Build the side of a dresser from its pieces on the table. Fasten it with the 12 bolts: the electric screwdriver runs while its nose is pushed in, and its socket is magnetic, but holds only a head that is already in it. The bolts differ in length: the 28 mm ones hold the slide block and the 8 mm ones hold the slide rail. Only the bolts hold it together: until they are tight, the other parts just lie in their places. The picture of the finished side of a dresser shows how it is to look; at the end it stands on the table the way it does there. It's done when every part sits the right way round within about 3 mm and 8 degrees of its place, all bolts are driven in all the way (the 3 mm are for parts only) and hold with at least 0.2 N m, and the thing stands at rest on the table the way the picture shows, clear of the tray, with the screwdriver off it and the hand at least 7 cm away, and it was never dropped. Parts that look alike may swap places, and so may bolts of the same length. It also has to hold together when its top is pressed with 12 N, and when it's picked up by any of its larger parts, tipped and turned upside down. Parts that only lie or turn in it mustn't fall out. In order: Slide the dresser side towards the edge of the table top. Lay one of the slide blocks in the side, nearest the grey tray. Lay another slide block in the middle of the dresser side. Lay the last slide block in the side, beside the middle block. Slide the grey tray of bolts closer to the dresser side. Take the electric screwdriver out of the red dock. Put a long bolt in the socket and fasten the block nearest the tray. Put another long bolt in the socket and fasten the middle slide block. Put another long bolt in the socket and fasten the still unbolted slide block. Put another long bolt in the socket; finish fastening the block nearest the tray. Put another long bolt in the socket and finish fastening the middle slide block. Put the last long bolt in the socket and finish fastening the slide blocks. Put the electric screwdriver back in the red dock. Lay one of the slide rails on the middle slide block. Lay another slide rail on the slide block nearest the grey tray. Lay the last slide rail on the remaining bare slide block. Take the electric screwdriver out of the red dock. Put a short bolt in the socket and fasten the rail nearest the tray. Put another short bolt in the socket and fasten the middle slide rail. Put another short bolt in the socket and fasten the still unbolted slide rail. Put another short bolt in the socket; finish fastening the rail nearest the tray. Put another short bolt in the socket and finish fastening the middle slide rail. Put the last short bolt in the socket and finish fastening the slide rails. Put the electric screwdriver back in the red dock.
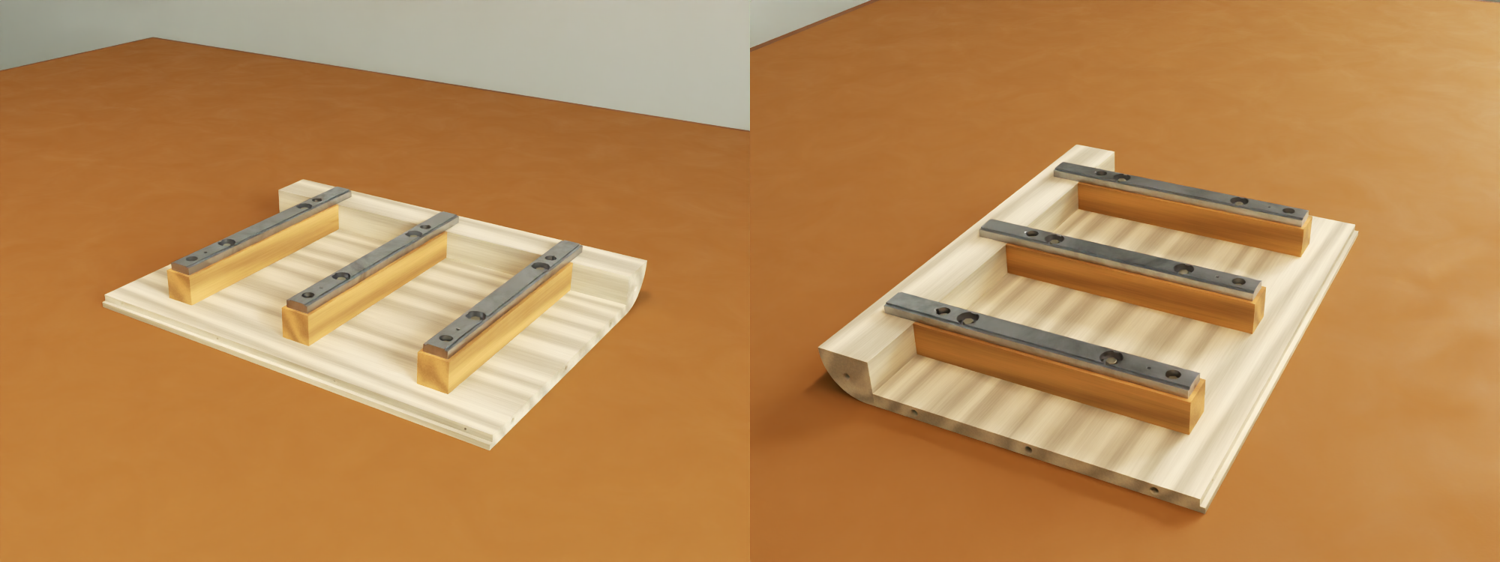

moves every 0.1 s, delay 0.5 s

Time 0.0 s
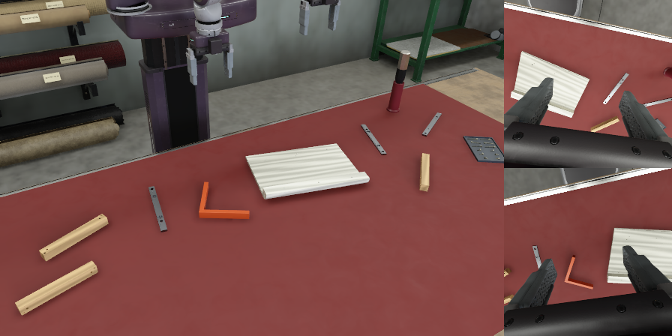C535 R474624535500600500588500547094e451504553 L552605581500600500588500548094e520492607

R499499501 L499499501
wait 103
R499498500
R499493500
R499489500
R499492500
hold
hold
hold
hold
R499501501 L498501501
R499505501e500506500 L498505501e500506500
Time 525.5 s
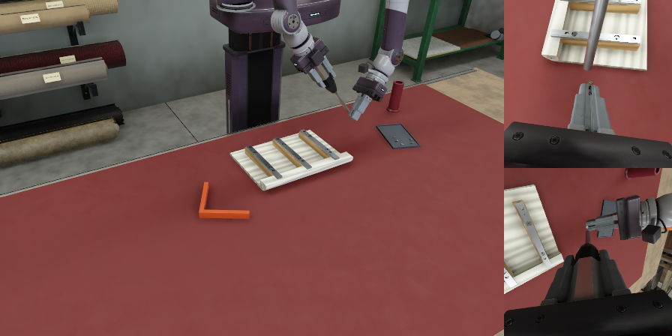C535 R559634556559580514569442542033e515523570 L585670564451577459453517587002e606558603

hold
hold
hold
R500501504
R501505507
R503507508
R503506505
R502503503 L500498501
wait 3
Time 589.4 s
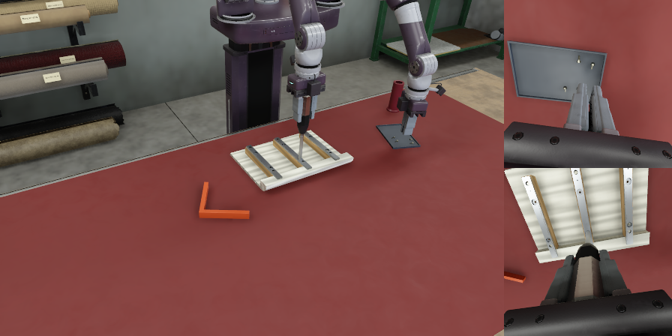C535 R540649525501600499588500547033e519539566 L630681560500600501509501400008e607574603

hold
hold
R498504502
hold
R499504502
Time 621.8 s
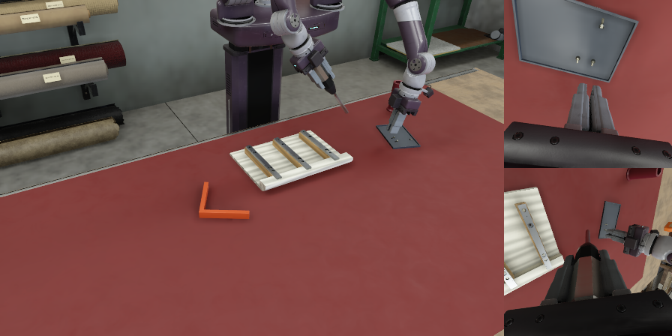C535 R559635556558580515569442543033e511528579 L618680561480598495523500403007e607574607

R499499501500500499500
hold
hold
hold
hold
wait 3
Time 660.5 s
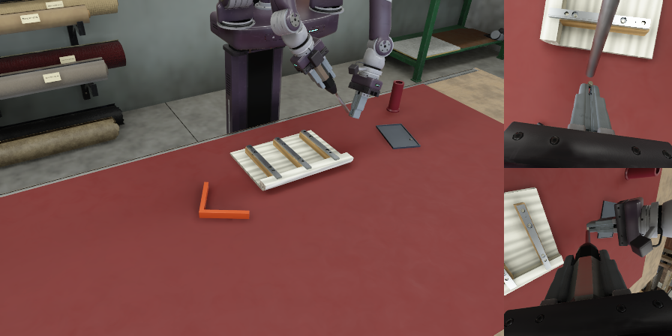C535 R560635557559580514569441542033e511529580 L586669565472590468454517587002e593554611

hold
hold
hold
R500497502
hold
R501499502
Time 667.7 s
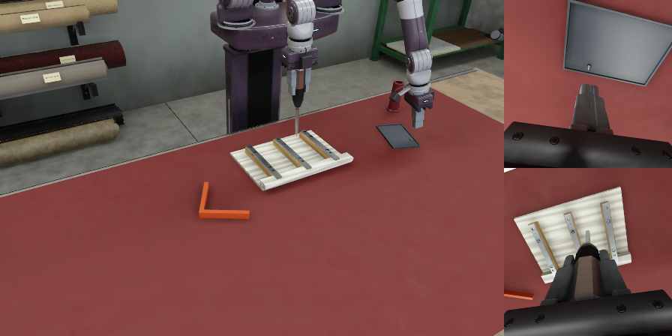C535 R536639548502600501589498545033e515525583 L643679568524597503483501599000e609568603

hold
L499499501
hold
R497499500
R489502496
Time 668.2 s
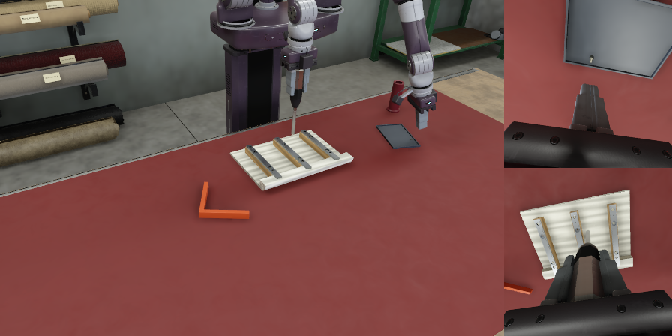C535 R536639548500600499588500548033e515525583 L645680568526597504484500599000e610569603

R483505493
R484507494500501499500
R488508496
R493508499
R498507501
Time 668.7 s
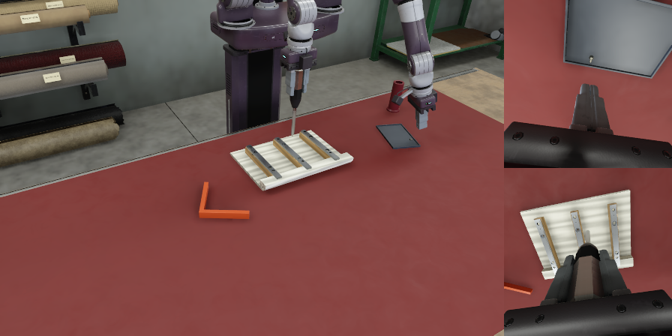C535 R534640547500600499588500548033e514526582 L645680568526597504484500599000e609569603

R500503501
hold
hold
hold
hold
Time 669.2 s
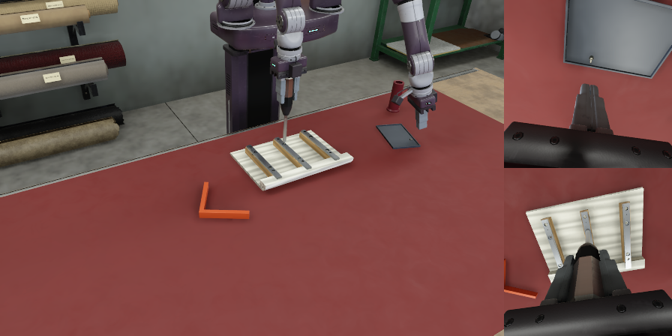C535 R529645544501600500588499547033e512528578 L645680567526597504484500599000e609569603

hold
R499499502
R499500502
hold
R500499501
R500500501
hold
R499499501
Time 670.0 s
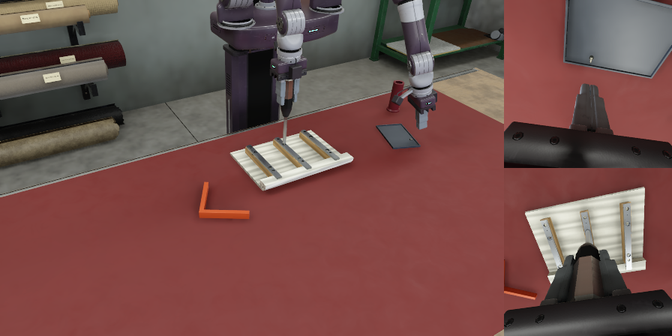C535 R529646545501600499588499547033e512529578 L645680568526597504484500599000e609569603

R499499501
hold
hold
hold
hold
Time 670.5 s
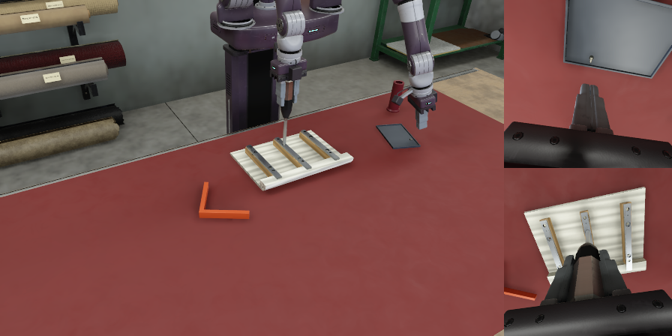C535 R529647544501600499588499547033e513529577 L645680568526597504484500599000e609569603

R500499502
R500501502
R499503502
R499504502
hold
R499503501
R499503502501500500500
hold
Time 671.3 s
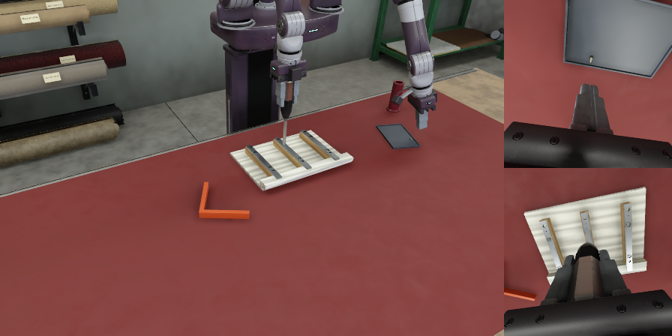C535 R529647545501600499588500547033e513530577 L645680568526597504484500599000e609569603

R499503503
hold
R499503502
R498503502
hold
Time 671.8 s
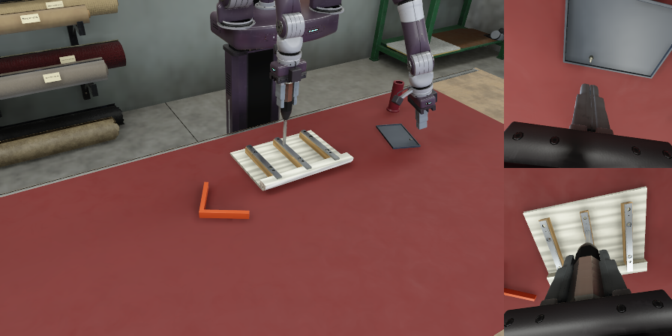C535 R529648545501600499588500547033e513530577 L645680568526597504484500599000e609569603

R499503502
R499504502
hold
hold
hold
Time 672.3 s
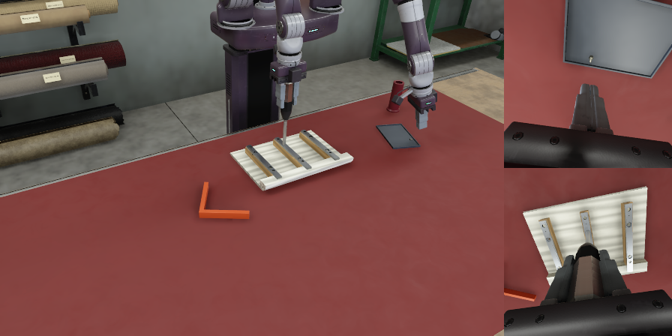C535 R529648545501600499588499547033e513530576 L645680568526597504484500599000e609569603

hold
hold
hold
R499504503
hold
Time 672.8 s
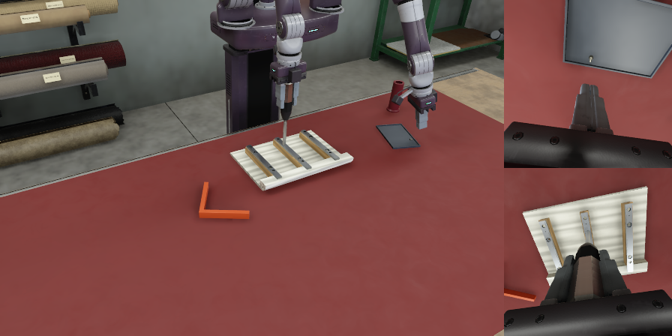C535 R529649545501600499588500547033e513530576 L645680568526597504484500599000e609569603

hold
hold
hold
hold
R498504502
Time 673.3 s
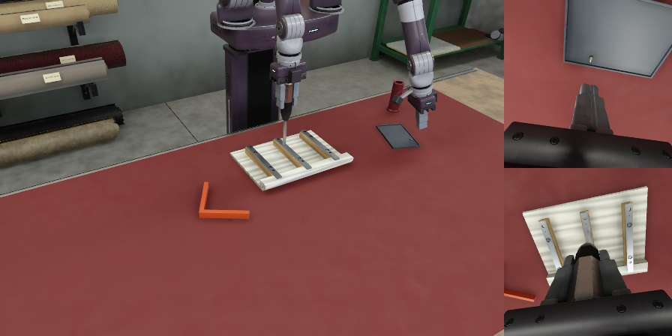C535 R529649545501600499588500547033e513531576 L645680568526597504484500599000e609569603

hold
hold
hold
hold
hold
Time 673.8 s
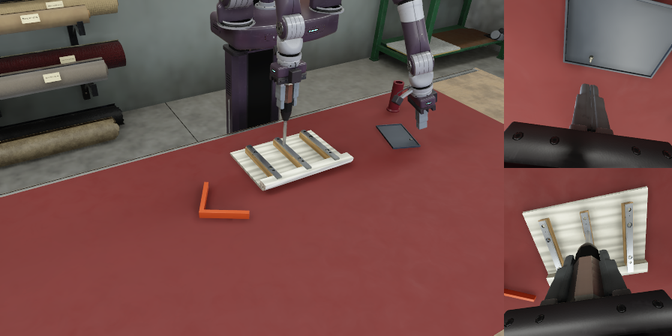C535 R529649545501600499588500547033e513531576 L645680568526597504484500599000e609569603

hold
hold
hold
hold
Re499508503
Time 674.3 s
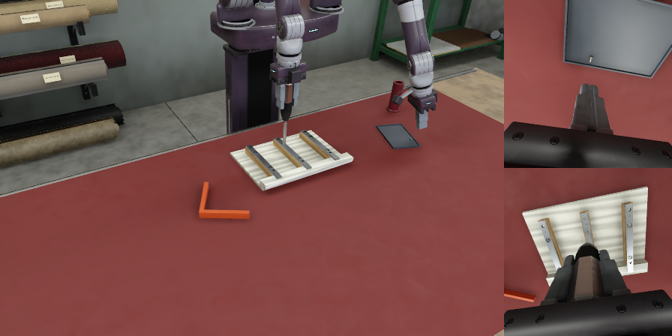C535 R529649545501600499588500547033e513531576 L645680568526597504484500599000e609569603

R498504502501500500500
R493503501502500495500
R487503498504500491500
R483505496506500488500
R482507495506500487500
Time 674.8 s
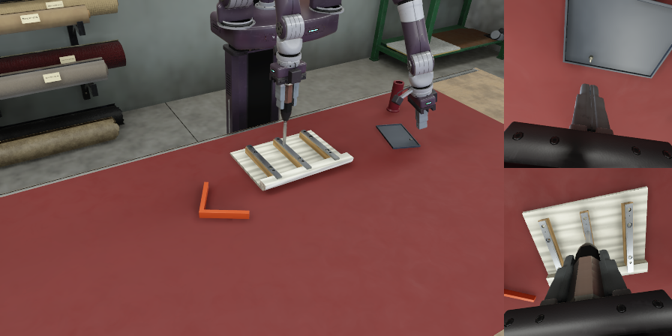C535 R529649545501600499588499547033e513531577 L645680568526597504484500599000e609569603

R483506496506500487500
R486505497505501490500
R492504499502501495500
R497502501501500499500
R498498501
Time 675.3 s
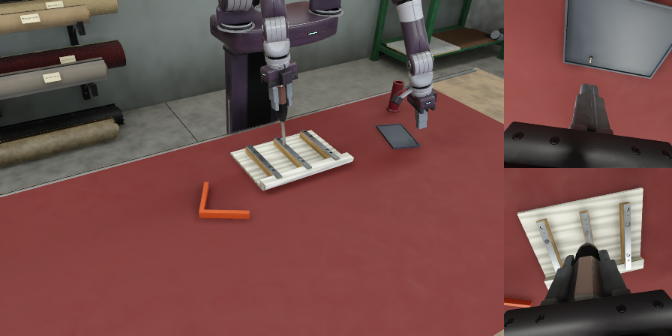C535 R523650543518598505586482547033e502533573 L644679568526597504484500599000e609569603

R497495501
R495490501
R494482499
R496474500
R503472503500500499500
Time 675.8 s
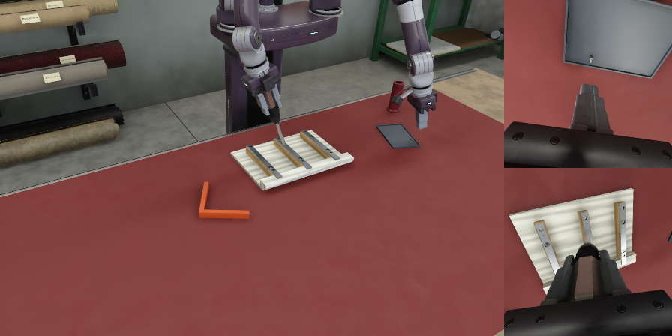C535 R518650541532594510583467545033e495536570 L645680568526597504484500599000e609569603

R519473509501500496500
R535478514502500493500
R545487517502500491500
R549494519502500489500
R547498520502500489500
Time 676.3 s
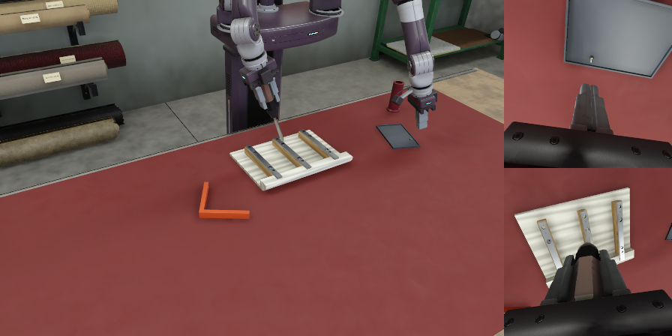C535 R516642541532594510583467545033e494530575 L645679568526597504484500599000e609569603

R544498519502500489500
R541498518503500490500
R538497517502499491500
R529497513501500493500
R519498508501500495500
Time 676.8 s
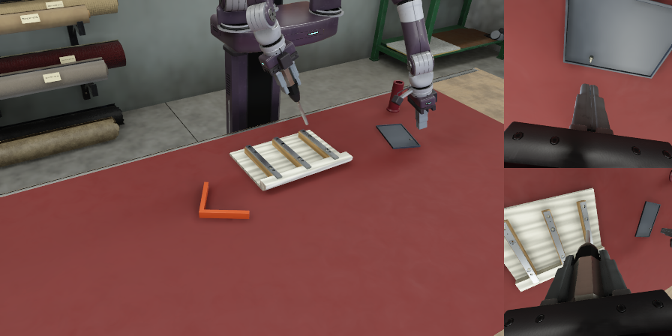C535 R537635548545589512578455544033e502527580 L645680568526597504484500599000e609569603

R509498504
hold
hold
hold
hold
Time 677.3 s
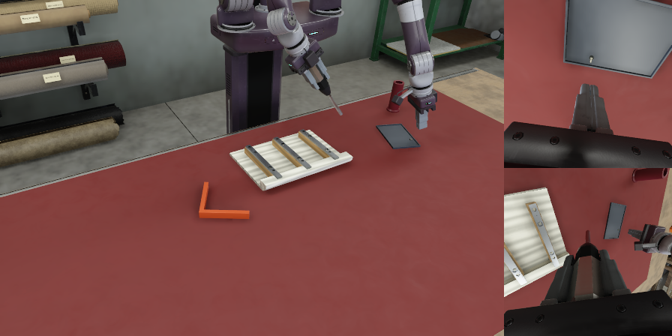C535 R557635555557581515570443542033e509530581 L645680568526597504484500599000e609569603

hold
hold
hold
hold
R500498501500500499500
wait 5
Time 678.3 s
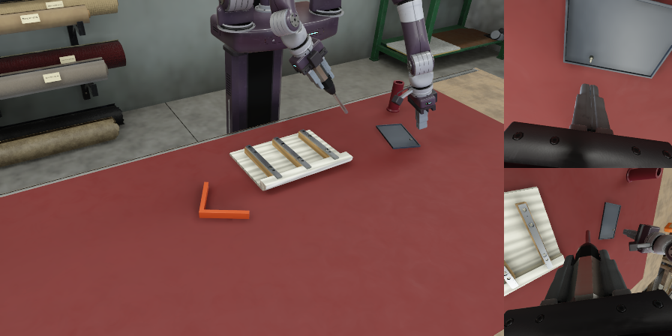C535 R558635556558580516569442542033e509530581 L645680568526597504484500599000e609569603

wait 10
L499501501499500502500
L497505500498499506500
L495509499498498510500
L494512499498499514500
L494513499497499514500
L494512500497499511500
L496510500498499507500
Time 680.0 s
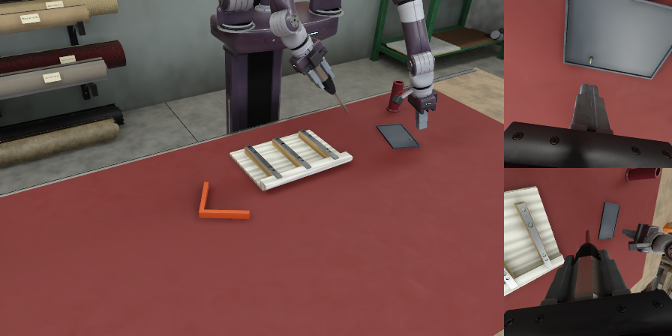C535 R558635556558580516569441542033e509530581 L644681567522598503484500599000e610570603

L498510500
L499508501500500501500
L499504501
hold
hold
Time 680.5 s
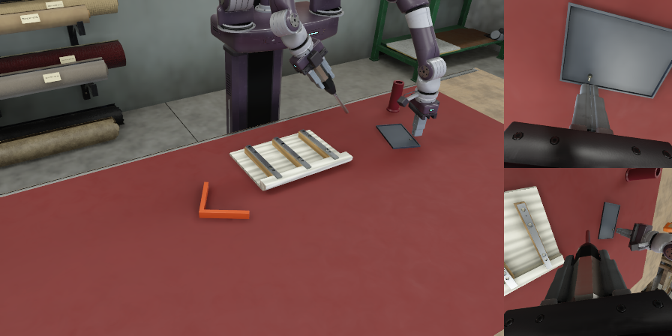C535 R559635556558580516569441542033e509530581 L642688566501600500481500598000e616577605

L498499501
L497499501
L496499500
L495499500
L495499500
L495499500
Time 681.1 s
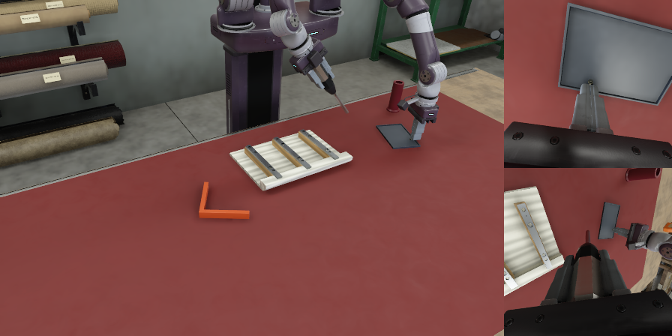C535 R559635556558580516569441542033e509530581 L641690566500600501481499598000e616580605

L495499500
L496499500
L497499500
L497499500
L499495501
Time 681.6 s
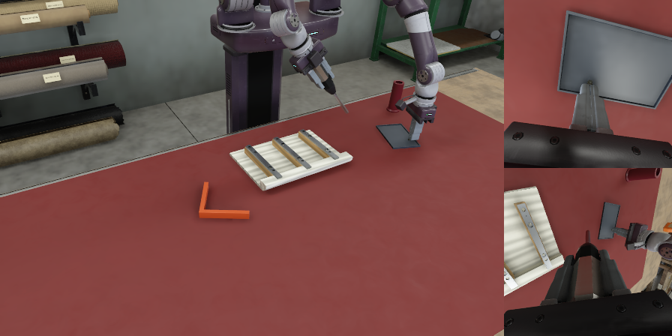C535 R558635556558580516569441542033e509530581 L639690566500600501481499598000e615579604

L502486502500500497500
L504480502501500493500
L505480502503500489500
L506484502503500488500
L505488501502500490500
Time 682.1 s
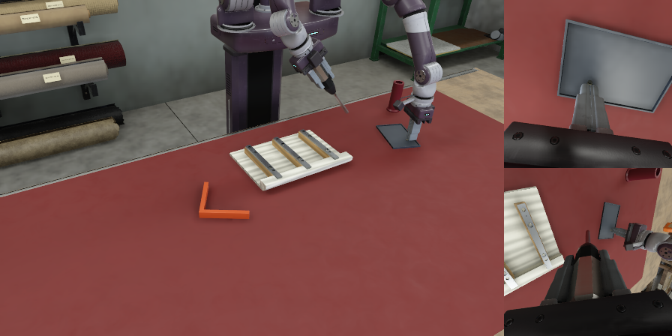C535 R559635556558580516569441542033e509530581 L638690566500600501481499598000e614578604

L503492501501500493500
hold
hold
hold
hold
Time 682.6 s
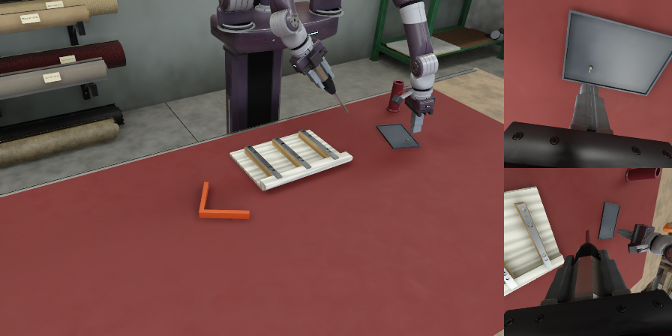C535 R558635556558580516569441542033e509530581 L641681566516599503481500598000e610570603

Le497506504
Re501500498
hold
hold
hold
hold
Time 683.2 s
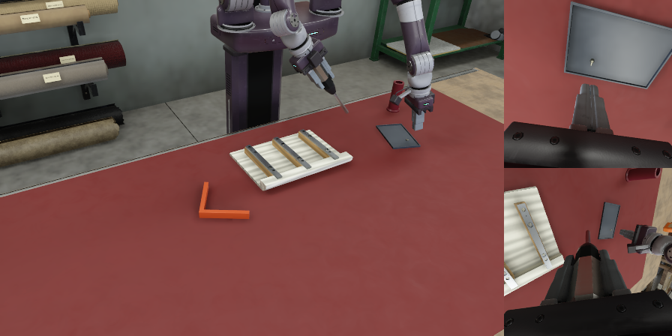C535 R559635556558580516569441542033e509531582 L641680566520598504481500598000e608570603

L500498501500500500508
L498503501
L494511499
L493515499
L494515500
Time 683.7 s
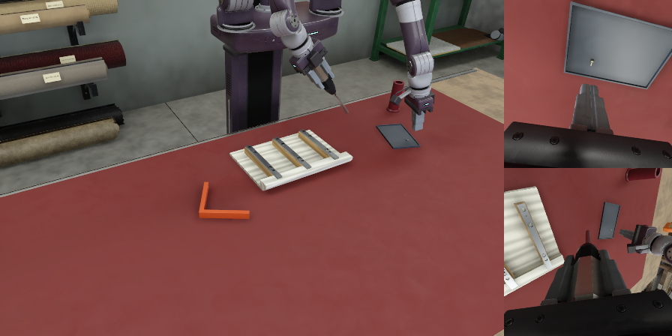C535 R559635556558580516569441542033e509530581 L641680566520598504481500598000e608570603

L496512500500500499500
L497510501
L498505500
hold
L500500501
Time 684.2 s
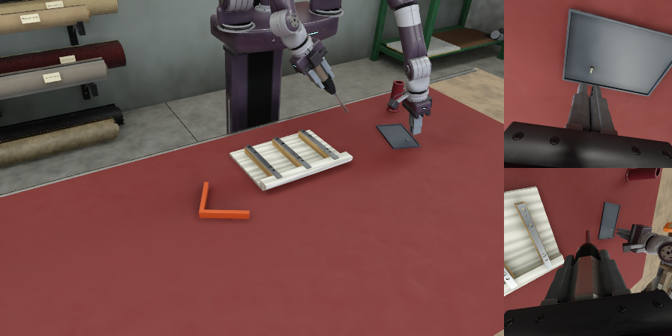C535 R558635556558580516569441542033e509530581 L639685566520598504481500598006e607575602

hold
L500499501
hold
L499500501
L499502501
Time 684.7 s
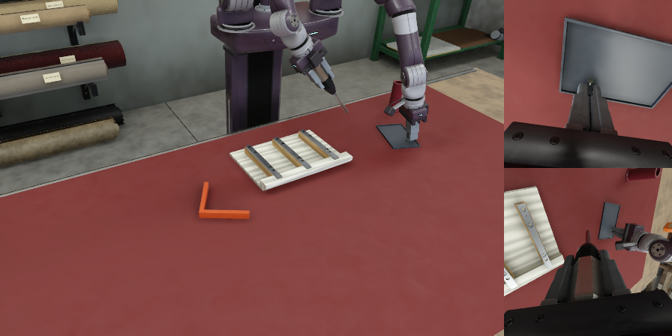C535 R558635556558580516569441542033e509530581 L638689565521598504481500598006e607578601

L500502501
L500501501
L500501501
L499501501
L500499501
hold
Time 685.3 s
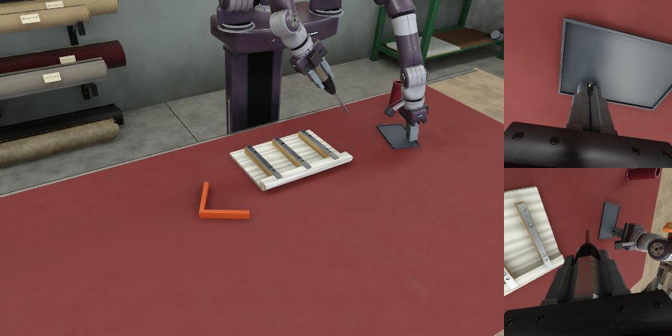C535 R558635556558580516569441542033e509530581 L638690566521598504481500598006e607579601

hold
L499499501
hold
L499499501500500500497
hold
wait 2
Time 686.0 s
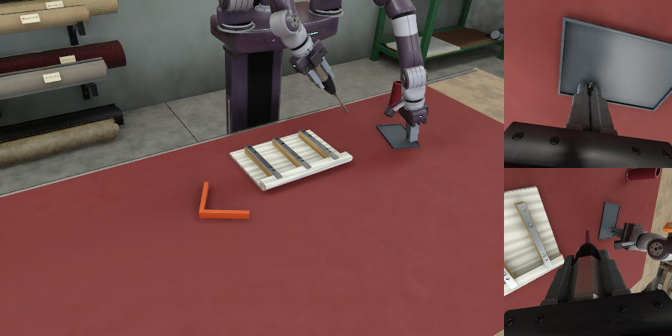C535 R558635556558580516569441542033e509530581 L638691566521598504481500598006e607579601

hold
hold
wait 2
L500496501
L501488501
L501482500
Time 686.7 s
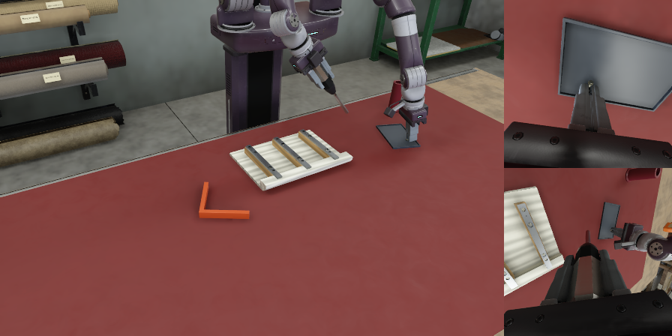C535 R558635556558580516569441542033e509530581 L638691566521598504481499598002e607579601

L499482500
L498485501
L499492501
hold
hold
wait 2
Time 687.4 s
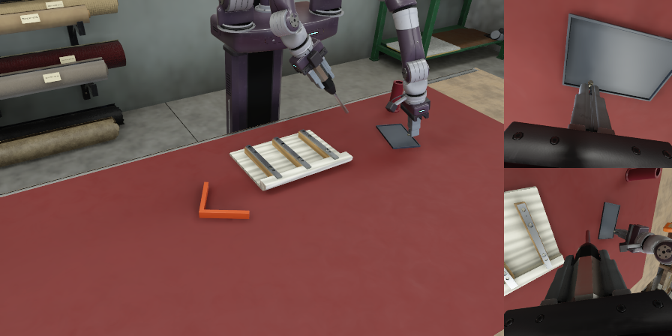C535 R558635556558580516569441542033e509530581 L638684565521598504481500598002e607573602

R500498501 L495498501499499501500
R502496500 L483496500496498504500
R503495500 L470493500493497508500
L459490501490495512500
L451489502489494515500
L449488501488493516500
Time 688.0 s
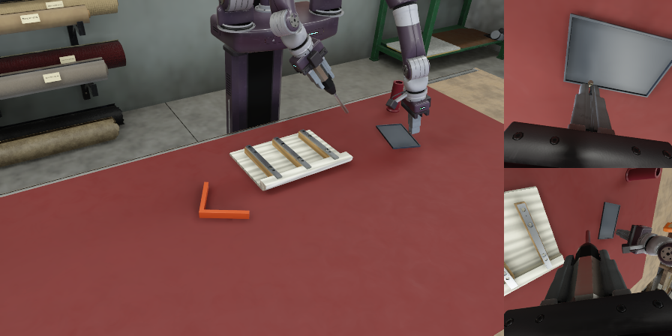C535 R558635556558580516569441542033e509530581 L638683565521598504481500598002e606572602

R500498501 L449488500488493517500
L449487500489494517500
L449486500490494517500
L451486500490495516500
L458487500491495514500
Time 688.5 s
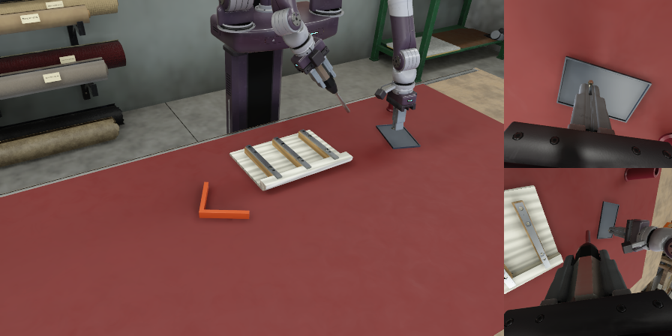C535 R559634556558580516569441542033e510530581 L618679566502599490472510595002e602561605

L470489501494497511500
L481492501496498508500
L491496501498499505500
hold
hold
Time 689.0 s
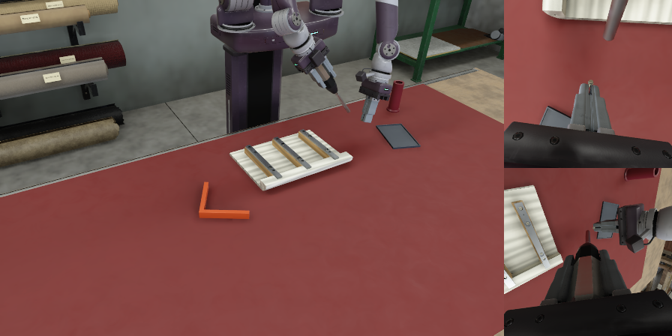C535 R560634556558580516569441542033e510530581 L592672565476592470457518589002e594556612

hold
hold
hold
hold
hold
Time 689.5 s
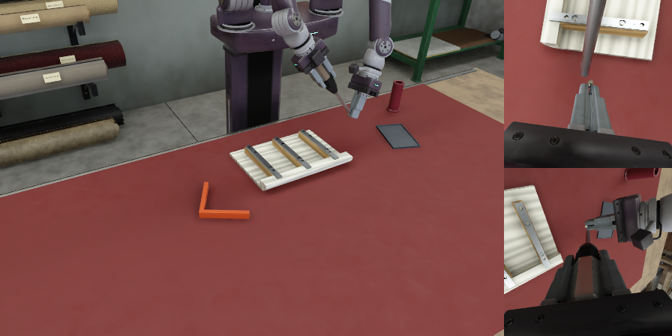C535 R560634555558580516569441542033e510530581 L585670566468588465453517587002e593556614

hold
hold
R499501504
R498505508
R499506509
R501505506
R501502503 L500498501
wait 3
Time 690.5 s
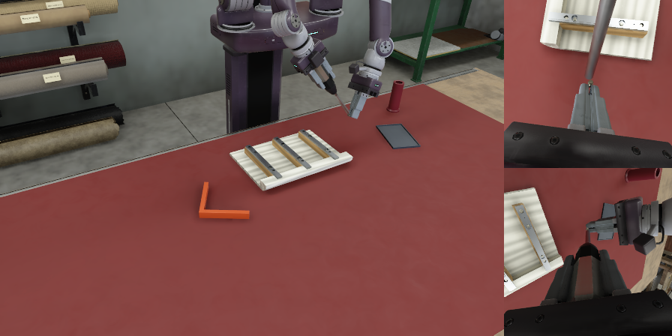C535 R559636558558580516569441542033e510530581 L585670566468588465453517587002e593556614

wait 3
R500498501
R501498501
R501499501
R500500501
R500500501502503500500
R500499501506510501500
R500499502509514503500
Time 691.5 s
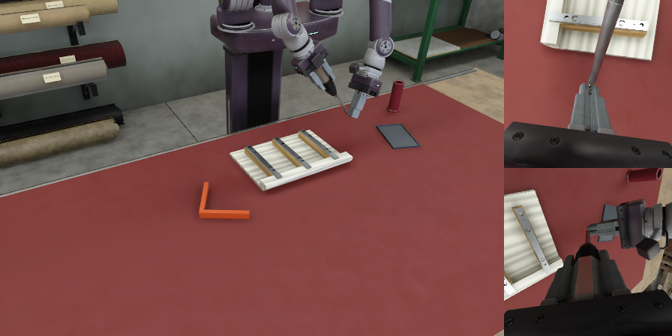C535 R560637558558580516569441542033e511531581 L585670566468588465453517587002e593556614

R500499501511515503500
R500500501511515503500
R500499501511515503500
R500499501510516503500
R500499501510515503500
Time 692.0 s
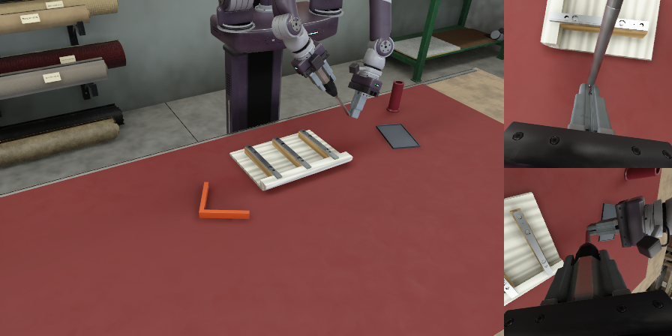C535 R560638558559580515573440532033e511531580 L585670566468588465453517587002e593556614

R500499501509512503500
hold
R500499501501502500500 L499498501
hold
hold
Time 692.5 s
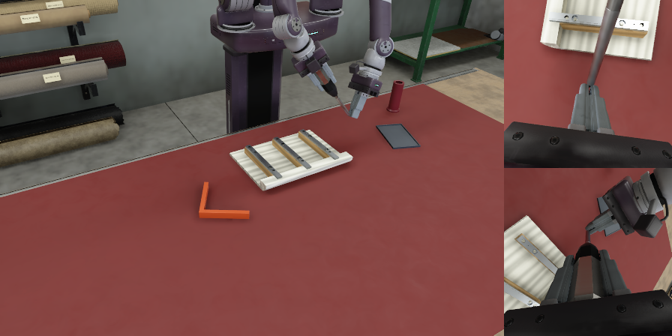C535 R561638558558580515581441497033e512531580 L585670566468588465453517587002e593556614

R500498501
R499497501
R498497501
hold
hold
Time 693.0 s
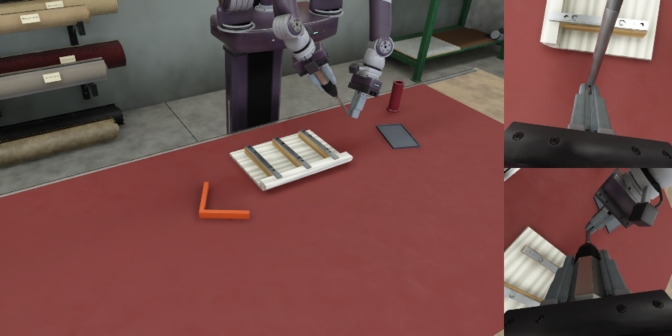C535 R561638558558580516581444486033e512531580 L585670566468588465453517587002e593556614

hold
hold
hold
L500501501500500500510
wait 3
R499497501 L500498501500500499540
